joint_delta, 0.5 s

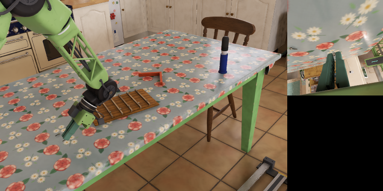R joints -1 55 96 25 74 17, 766 111 48, -63 40 -67, -54 -84 1, 6. Torso joints 609. Base. Camera 250 -506 633, 77 40 -50, 43 -90 -7

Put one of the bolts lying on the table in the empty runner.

R481461508453322594494 B500500500
